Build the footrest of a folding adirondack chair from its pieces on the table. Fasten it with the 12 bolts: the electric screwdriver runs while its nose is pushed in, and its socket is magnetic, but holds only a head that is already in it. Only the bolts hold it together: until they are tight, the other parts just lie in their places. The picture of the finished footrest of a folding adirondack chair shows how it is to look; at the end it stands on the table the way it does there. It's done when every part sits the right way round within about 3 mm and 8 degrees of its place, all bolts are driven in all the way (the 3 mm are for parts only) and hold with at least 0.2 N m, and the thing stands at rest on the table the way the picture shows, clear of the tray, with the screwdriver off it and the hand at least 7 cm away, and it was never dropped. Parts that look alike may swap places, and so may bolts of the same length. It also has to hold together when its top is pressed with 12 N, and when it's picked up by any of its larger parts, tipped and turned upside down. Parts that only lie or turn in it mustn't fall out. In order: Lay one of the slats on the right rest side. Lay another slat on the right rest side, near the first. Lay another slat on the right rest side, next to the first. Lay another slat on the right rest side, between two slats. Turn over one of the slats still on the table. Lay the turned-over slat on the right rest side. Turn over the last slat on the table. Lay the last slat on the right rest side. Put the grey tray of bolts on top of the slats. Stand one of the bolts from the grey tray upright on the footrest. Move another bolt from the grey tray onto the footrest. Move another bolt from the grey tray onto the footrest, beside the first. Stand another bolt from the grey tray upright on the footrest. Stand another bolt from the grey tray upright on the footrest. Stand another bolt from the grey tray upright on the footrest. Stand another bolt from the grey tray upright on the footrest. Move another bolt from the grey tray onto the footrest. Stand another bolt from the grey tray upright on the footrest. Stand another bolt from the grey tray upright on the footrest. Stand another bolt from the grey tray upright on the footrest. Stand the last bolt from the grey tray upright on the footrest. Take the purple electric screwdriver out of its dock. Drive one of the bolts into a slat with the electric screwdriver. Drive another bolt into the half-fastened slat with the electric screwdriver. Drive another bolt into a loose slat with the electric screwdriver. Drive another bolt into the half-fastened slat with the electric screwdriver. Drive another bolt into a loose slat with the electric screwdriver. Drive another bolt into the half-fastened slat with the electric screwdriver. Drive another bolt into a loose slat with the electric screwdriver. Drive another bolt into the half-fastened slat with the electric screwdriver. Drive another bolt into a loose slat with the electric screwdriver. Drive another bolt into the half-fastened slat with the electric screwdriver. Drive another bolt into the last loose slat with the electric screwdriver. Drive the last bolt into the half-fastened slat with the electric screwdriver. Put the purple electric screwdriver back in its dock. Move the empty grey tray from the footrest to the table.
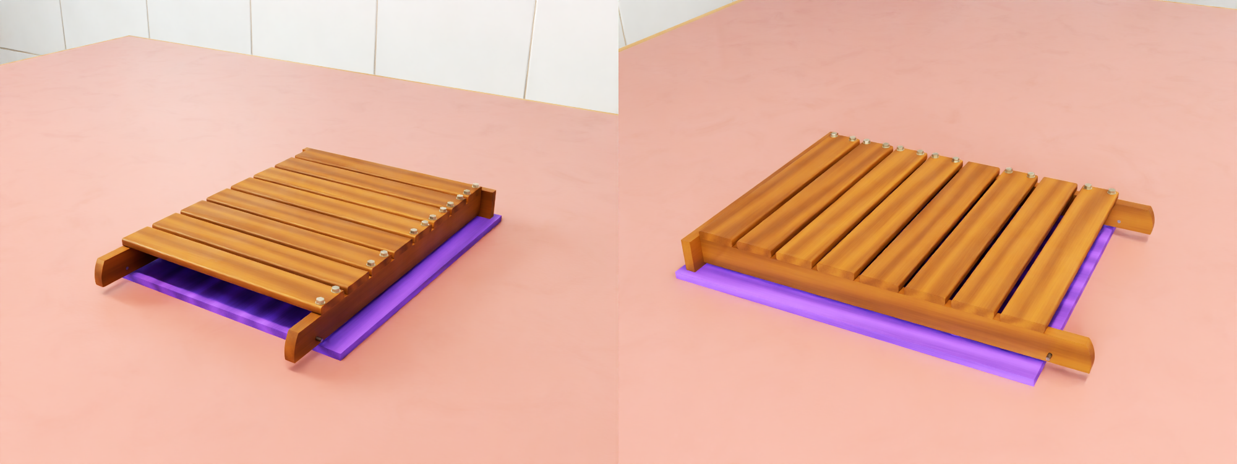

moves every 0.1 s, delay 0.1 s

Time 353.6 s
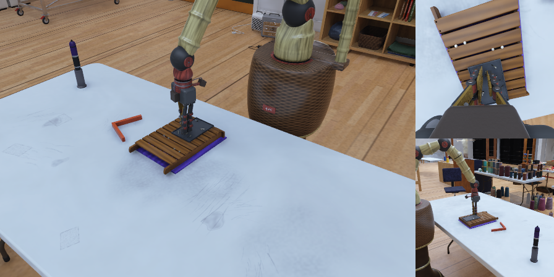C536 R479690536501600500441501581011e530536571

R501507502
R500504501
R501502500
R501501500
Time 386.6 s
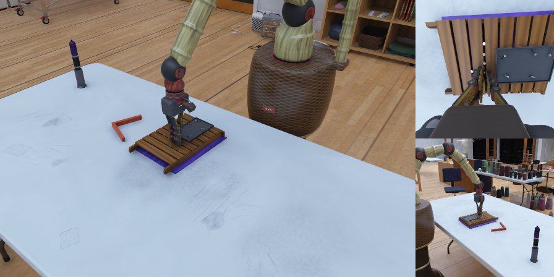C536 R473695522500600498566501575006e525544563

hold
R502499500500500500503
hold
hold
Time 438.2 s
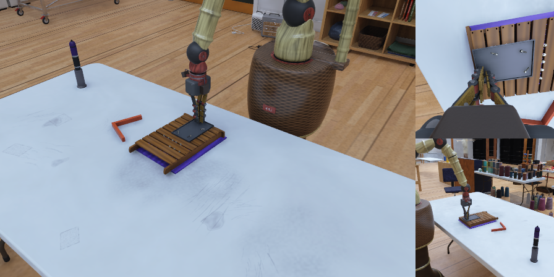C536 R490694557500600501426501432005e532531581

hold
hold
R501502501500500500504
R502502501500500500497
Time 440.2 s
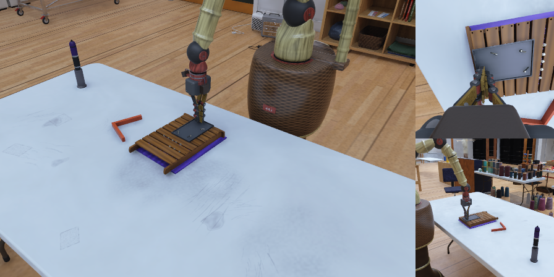C536 R490694557499600502426500433000e532531581

hold
hold
hold
hold
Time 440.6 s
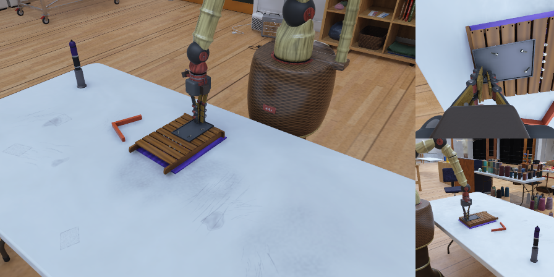C536 R490694557499600502426501433011e532531581

R501499500
R502492501
R504484500
R508484498499500500500
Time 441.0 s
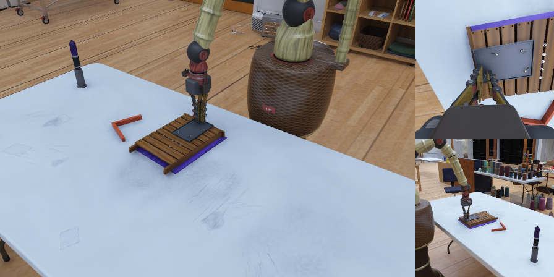C536 R491692557499600502426501433011e533530581

R513490497
R511496498
hold
hold
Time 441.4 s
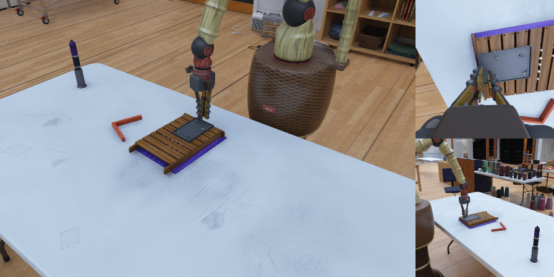C536 R494689556499600501426500433011e537527582

hold
hold
hold
hold
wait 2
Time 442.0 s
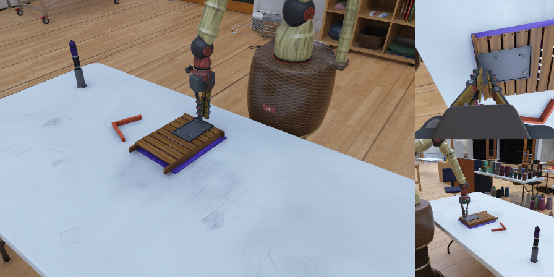C536 R494689556500600501426500433011e537527582

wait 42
R500498501
R495499502500503500500
R491500502500506500500
R491504502500506500500
R494507502500504500500
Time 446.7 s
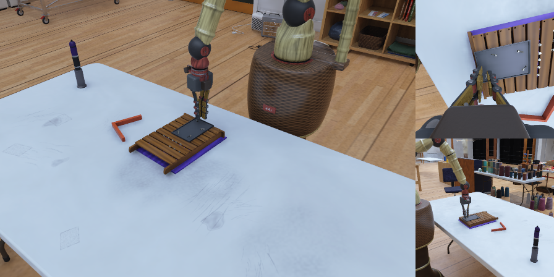C536 R491690557500600501422501437011e536527582

R498507501
R500505500
R501503500
R501503500
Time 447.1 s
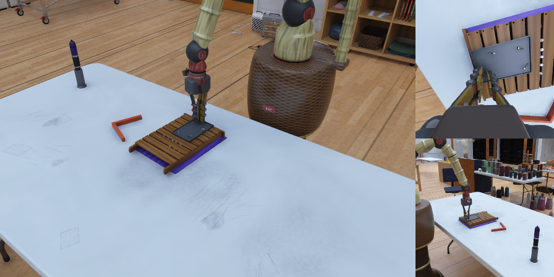C536 R490693557500600501421501439011e533531581

R501502500
R501501500
R501501500
hold
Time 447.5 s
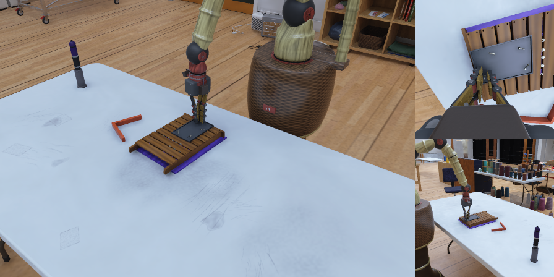C536 R490694557500600502421501439011e532531581

hold
hold
R501500500499500500496
hold
hold
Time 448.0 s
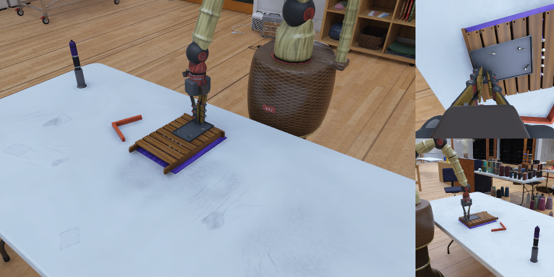C536 R490694557500600501421501439011e532531581

hold
R501501500500500500504
R501500501500500500507
hold
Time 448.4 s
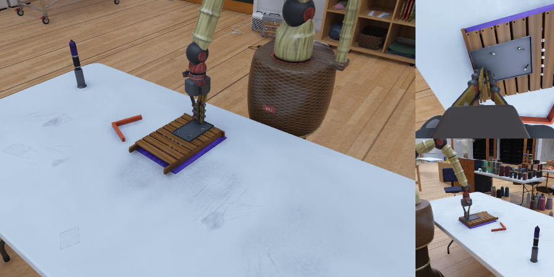C536 R490694557500600501421501439006e532531580

R502500501
hold
hold
hold
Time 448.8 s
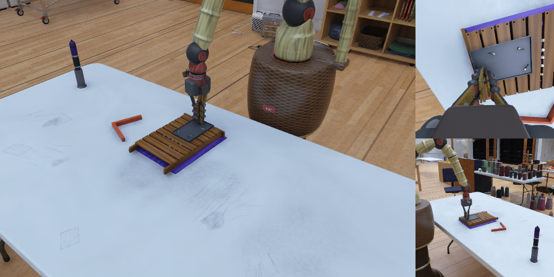C536 R490694557500600501421501439006e532531581

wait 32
R501496500
R501490498
R498489487500498500490
R496491475500495500504
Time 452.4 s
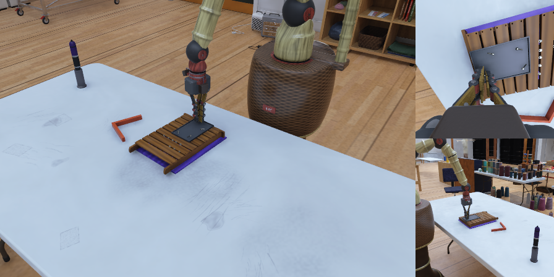C536 R490692556500600501421501439003e533530581

R493494464500492500500
R503501512500503500500
hold
hold
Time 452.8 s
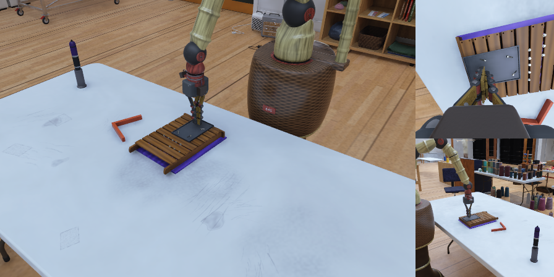C536 R490692553501600502422502438000e533530578

hold
hold
hold
hold
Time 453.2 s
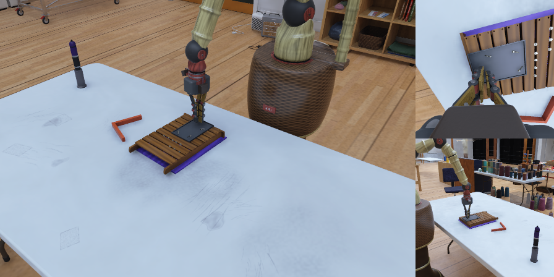C536 R489691554500600501421501438005e533530580

hold
hold
hold
hold
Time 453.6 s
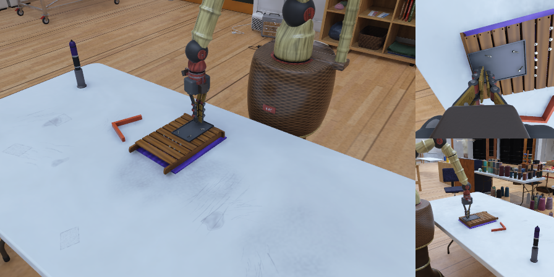C536 R489691554500600501421501438005e533530580

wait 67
R501498501500499500507
R504495501
R508492502
R511492503500499501500
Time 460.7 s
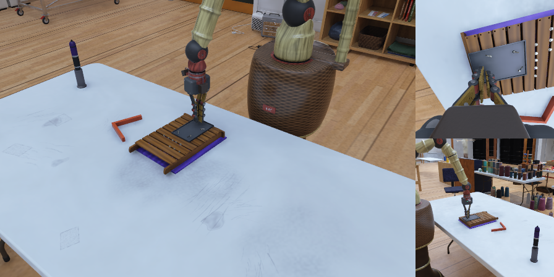C536 R490691554500600501422501438005e534529580

R512494504500498500500
R509497503
hold
hold
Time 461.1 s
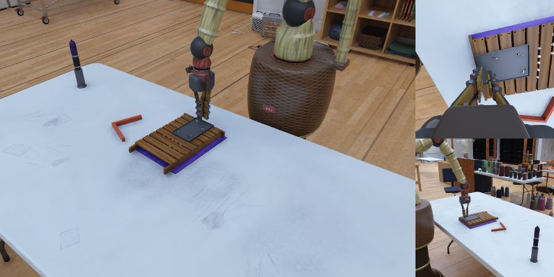C536 R494689556500600501423501436012e537527581

hold
hold
hold
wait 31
R498498501
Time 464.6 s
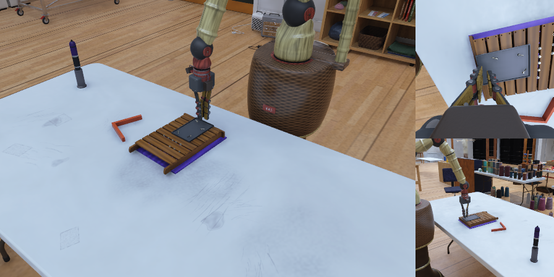C536 R494689555500600501423501436012e537527581

R493499503
R491501504499501501500
R492504503
R495505502
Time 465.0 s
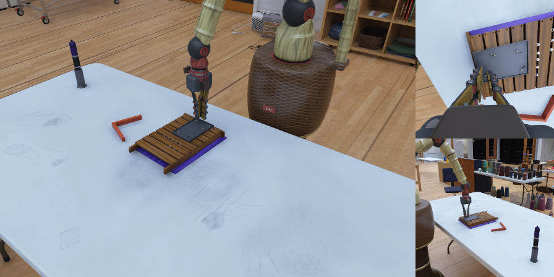C536 R490690556499600501422500437012e535528582

R498506501
R500505500
R500504500
R500503500
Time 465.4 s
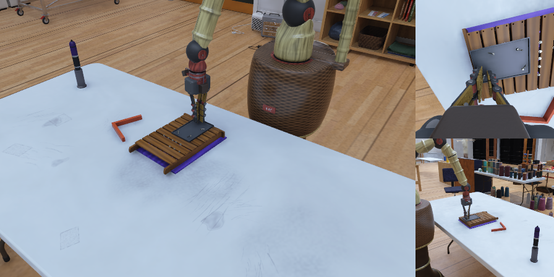C536 R489693556499600501422500437012e533530581

R500502500
R500501500
R500501500
hold
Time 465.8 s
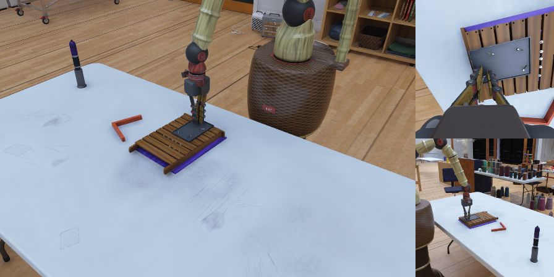C536 R489694556499600501422500437012e532531581

hold
R501500500500500500500
hold
hold
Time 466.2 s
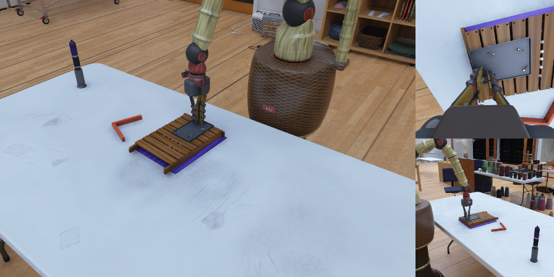C536 R489694556499600501422500437012e532532580

hold
R500498500500500500495
hold
hold
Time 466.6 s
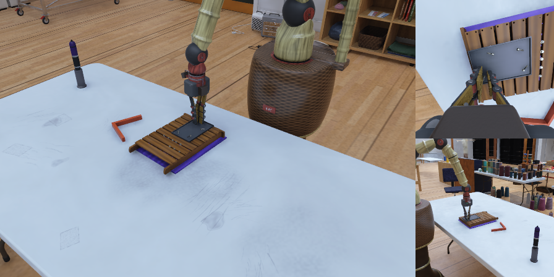C536 R489695556500600501423500437011e531532580

hold
hold
hold
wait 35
R501493499
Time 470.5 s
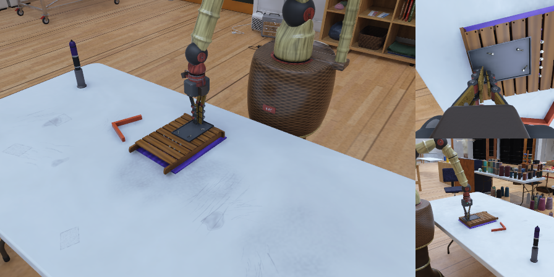C536 R489695556500600501423500437007e532532580

R501488497
R498487488500497500500
R495491477500495500500
R492495464500493500500
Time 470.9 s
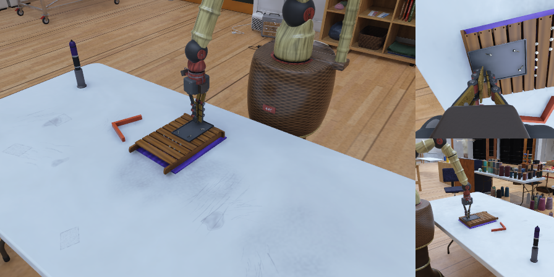C536 R488691552499600501424500435007e533530578

R491498455500491500500
R490498452500490500500
R490497453499490500500
R492498458499491500500
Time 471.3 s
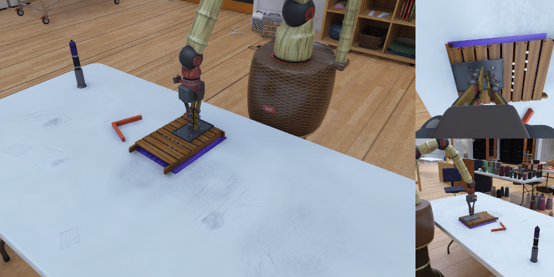C536 R484690535499600502432501426007e532534570

R493499464499493500500
R495502472499494500500
R496503479499496501500
R498505487499498501500
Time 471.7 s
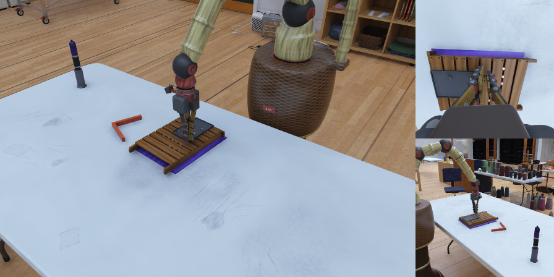C536 R480691518500600502442501419007e531540561

R500505492499498500500
R501505497499499500500
R501504499
R501503501
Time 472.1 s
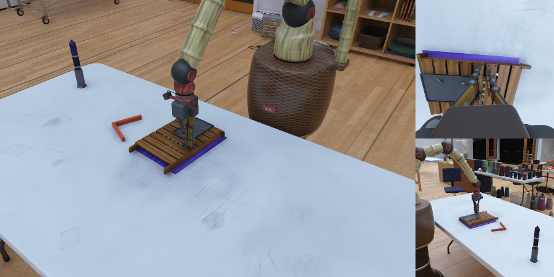C536 R480694514499600501443500418007e530542559

R501502501
R501501501
R501500501500500500503
hold
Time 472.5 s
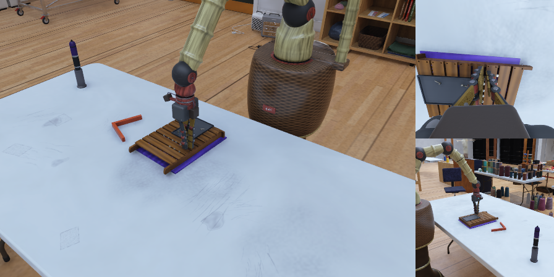C536 R480695514499600501443500418007e530543559

hold
hold
hold
hold
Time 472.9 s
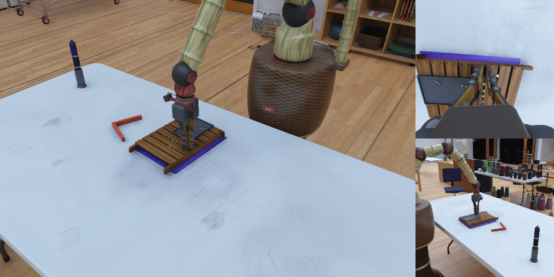C536 R480695514499600501443500418009e530543559

hold
hold
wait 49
R501497501500500500505
R501491501500502500500
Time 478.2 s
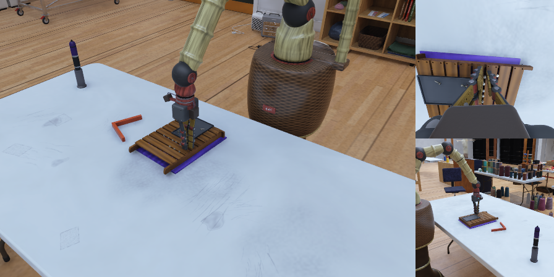C536 R480695514499600501443500418009e530543559

R500485501500506500500
R500485503500514500500
R500490505500522500505
R500495506500529500497
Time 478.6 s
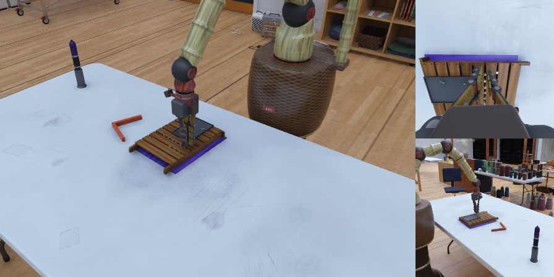C536 R480691515499600501432500427015e531540561

R500497507500533500500
R501497507500534500500
R501497507500535500500
R501497507500535500500
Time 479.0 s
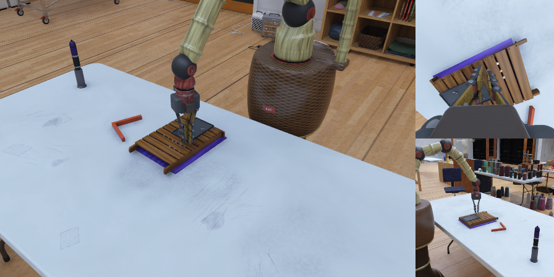C536 R480690518500600501405500468011e531538562

R501498507500535500500
R501498506500535500500
R501498507500534500500
R501497507500534500500
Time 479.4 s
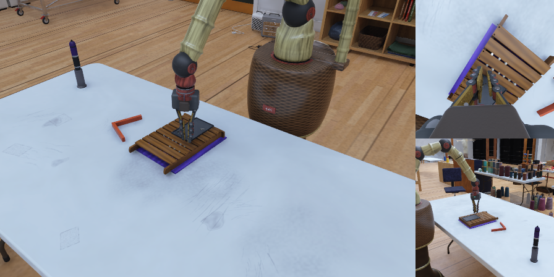C536 R481689521500600500401500514011e531538563

R501497507500534500500
R500497506500531500500
R500498505500526500500
R501498504500518500500
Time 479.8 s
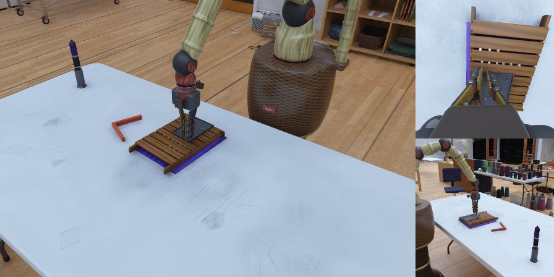C536 R481689524500600500423501564011e531537565

R501498503500511500500
R501498501500506500500
hold
hold
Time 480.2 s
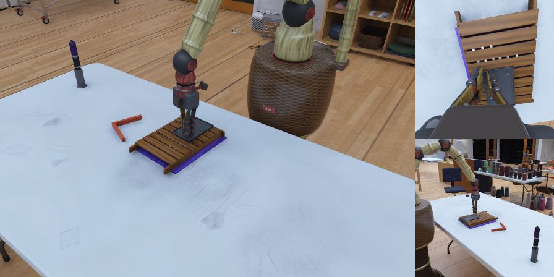C536 R481689525501600500434501575011e531536565

hold
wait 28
R502498505
R504498512
R506499516
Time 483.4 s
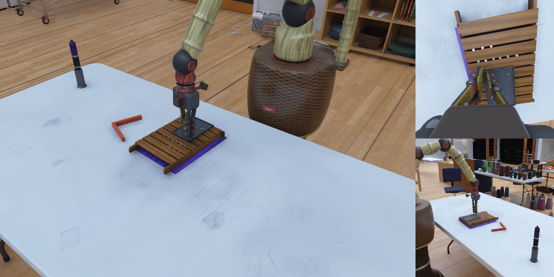C536 R482689525501600500434501575011e532536566

R507500517
R506501515
R506503512
R504504507
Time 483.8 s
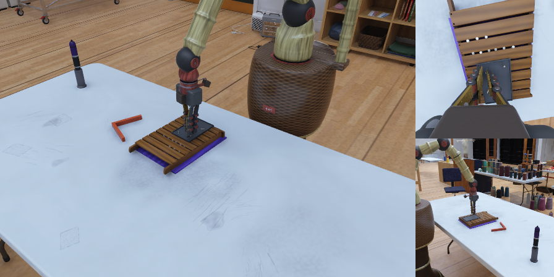C536 R484689532501600500434501575011e532534569

R502504504
R501505503
R500504502
R500503501
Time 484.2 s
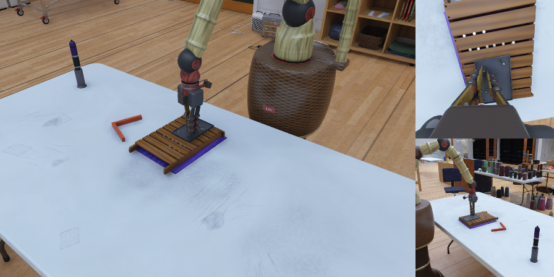C536 R485692534501600500434501575011e532535569

R501502501
R501502501
R501501501
R500500501
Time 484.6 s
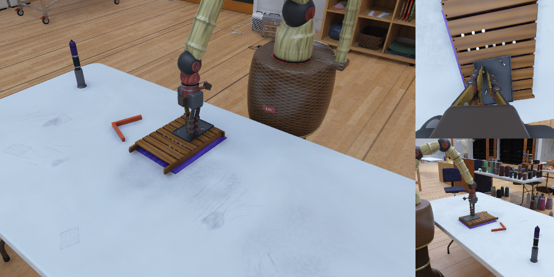C536 R485694534501600500434501575011e531537568

hold
R501498501500499500496
R501498501
hold
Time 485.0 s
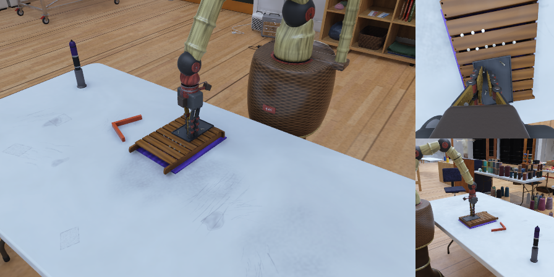C536 R485694534501600500433501574011e531537568

hold
hold
hold
R501499500500500500497
